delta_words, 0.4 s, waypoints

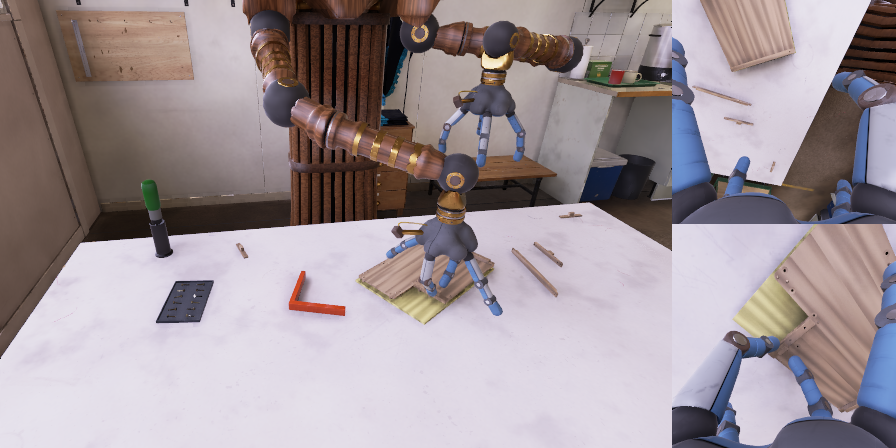R 249 581 766, 0 100 1, 72 -1 70, 26, tips 0 -22 179, 146 0 157, 0 23 179, -143 0 160. L 401 354 1075, 0 100 0, -96 0 30, 177, tips 0 98 179, 146 0 157, 0 -99 179, -146 0 158. Base. Camera 629, 1 48 88, 100 -1 0

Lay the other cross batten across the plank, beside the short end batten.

R up 24 near 1 open 1t500499500i499500501m500501500r496500496 L right 39 down 62 near 37 ccw 11 close 25t500490500i500500500m500517500r500500500 B500500500
